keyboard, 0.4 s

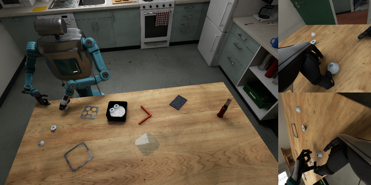R -822 1064 883, 96 -20 -17, 10 87 -48, 39, tips 15 10 125, 15 84 126, 7 44 74. L -669 1104 839, -27 96 8, 31 1 95, 32, tips 15 -15 108, 16 -79 108, 6 -44 74. Base. Camera 1902, -2 75 67, 100 3 0

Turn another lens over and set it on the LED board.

R> d6 f3 w5 i3 e5 l2 index 0 -1 0
